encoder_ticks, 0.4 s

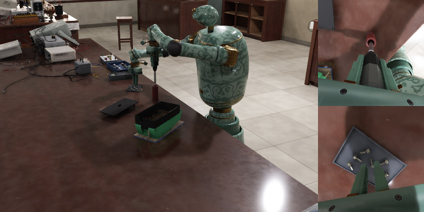R joints 64 52 -52 93 108 -119 -133, 535 -344 46, 0 0 -100, -43 90 0, 14. L joints 113 -2 -83 82 142 -122 72, 455 -77 247, -1 0 -100, -83 -56 1, 29. Torso joints 231. Base. Camera 990 2049 843, -24 -90 -37, -97 26 -1
2778,2638,1460,3105,3275,692,533,14,3336,2031,1109,2986,3661,662,2863,29,231,0,0,2048

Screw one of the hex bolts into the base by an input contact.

2770,2638,1461,3104,3266,700,532,14,3337,2030,1109,2986,3662,662,2863,19,232,0,0,2048
